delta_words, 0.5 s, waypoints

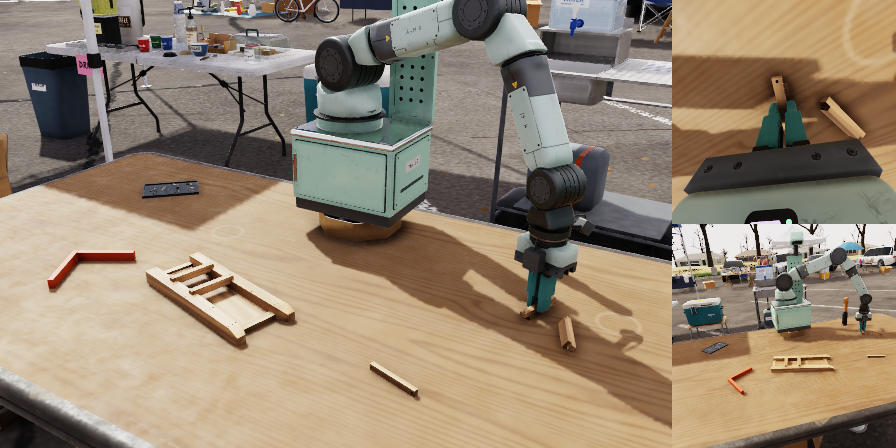R 367 595 1005, 0 100 0, 63 0 -78, 11. Camera 616, 0 40 92, 100 0 0

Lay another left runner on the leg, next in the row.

R left 14 up 33 near 1 close 3
